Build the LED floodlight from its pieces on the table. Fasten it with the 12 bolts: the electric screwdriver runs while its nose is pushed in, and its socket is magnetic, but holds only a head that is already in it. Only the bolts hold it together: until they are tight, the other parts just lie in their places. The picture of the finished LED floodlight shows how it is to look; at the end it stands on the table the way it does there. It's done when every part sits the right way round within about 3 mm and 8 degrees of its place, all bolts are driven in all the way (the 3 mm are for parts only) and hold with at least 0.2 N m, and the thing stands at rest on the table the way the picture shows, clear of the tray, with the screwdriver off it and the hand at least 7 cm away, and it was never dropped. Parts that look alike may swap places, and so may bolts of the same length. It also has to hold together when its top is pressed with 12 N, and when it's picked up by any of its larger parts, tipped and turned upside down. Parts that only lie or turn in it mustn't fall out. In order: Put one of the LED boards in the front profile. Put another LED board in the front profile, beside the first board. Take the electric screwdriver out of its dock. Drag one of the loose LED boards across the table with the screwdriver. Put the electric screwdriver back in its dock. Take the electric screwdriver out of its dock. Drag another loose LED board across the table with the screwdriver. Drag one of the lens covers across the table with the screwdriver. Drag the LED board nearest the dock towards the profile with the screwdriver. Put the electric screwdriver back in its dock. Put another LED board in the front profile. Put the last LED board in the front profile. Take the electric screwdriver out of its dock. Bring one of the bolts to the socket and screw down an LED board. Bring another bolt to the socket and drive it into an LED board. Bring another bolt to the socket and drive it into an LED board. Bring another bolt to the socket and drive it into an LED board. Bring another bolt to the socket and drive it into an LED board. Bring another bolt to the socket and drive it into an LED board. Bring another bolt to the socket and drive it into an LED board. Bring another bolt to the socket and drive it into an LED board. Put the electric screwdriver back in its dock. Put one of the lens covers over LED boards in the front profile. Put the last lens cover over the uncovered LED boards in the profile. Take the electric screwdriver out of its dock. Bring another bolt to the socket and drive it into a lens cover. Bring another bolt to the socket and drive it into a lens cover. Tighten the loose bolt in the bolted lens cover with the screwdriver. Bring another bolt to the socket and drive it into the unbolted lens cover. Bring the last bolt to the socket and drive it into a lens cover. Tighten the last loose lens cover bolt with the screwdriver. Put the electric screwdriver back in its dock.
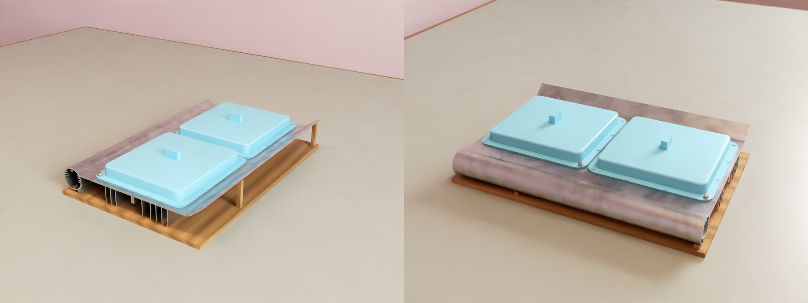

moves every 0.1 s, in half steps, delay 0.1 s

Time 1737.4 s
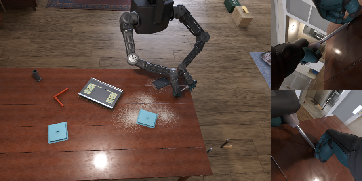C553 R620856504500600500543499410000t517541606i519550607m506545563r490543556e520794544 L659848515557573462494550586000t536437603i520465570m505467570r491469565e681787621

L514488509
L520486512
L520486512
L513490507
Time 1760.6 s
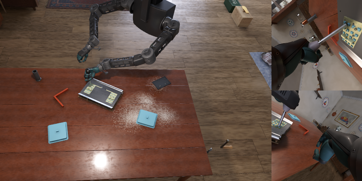C553 R408831563472590467442457431003t518534606i519560608m506544574r490540566e431779685 L430813497474507404596495474000t536437603i520465570m505467570r491469565e550771533

hold
hold
hold
L503508501i502491487
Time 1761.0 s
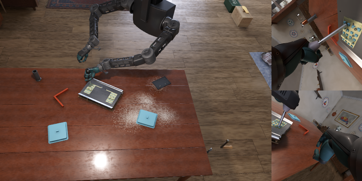C553 R408831563472590467442457431003t518534606i519560608m506544574r490540566e431779685 L431813497474507404596495474000t536437603i520465570m505467570r491469565e550771533

Lm500486491r498488487
hold
L501508502
hold
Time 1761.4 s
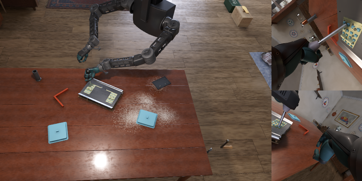C553 R408830563472590467442457431003t518534606i519560608m506544574r490540566e431779685 L431813497474507404596495474000t536437603i520465570m506467570r491469565e550772533

Li501491487
hold
hold
L503508501r499488487
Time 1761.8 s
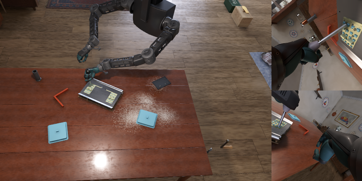C553 R408830563472590467442457431003t518534606i519560608m506544574r490540566e431779685 L430813497474507404596495474000t536437603i520465570m506467570r491469565e550772533

hold
hold
hold
Lr500488486
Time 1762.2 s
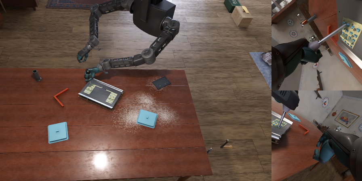C553 R408831563472590467442457431003t518534606i519560608m506544574r490540566e431779685 L430813497474507404596495474000t536437603i520465570m506467570r491469565e550772533

hold
L501508502
hold
hold
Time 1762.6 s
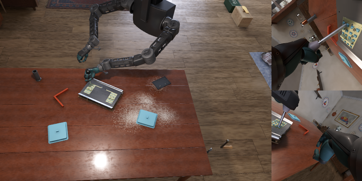C553 R408831563472590467442457431003t518534606i519560608m506544574r490540566e431779685 L430814497474507404596495474000t536437603i520465570m506467570r491469565e550772533

L503506501
hold
hold
L501508502m500486491r499488487
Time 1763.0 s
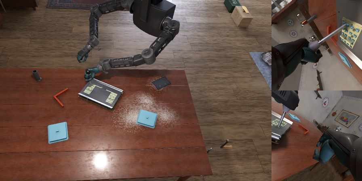C553 R408831563472590467442457431003t518534606i519560608m506544574r490540566e431779685 L431814497474507404596495474000t536437603i520465570m506467570r491470564e550772533

hold
hold
hold
hold
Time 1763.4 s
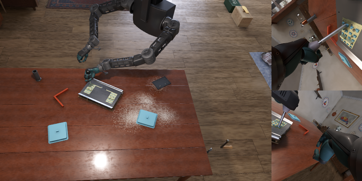C553 R408830563472590467442457431003t518534606i519560608m506544574r490540566e431779685 L430814497474507404596495474000t536437603i520465570m506467570r491469564e550772533

hold
hold
hold
hold
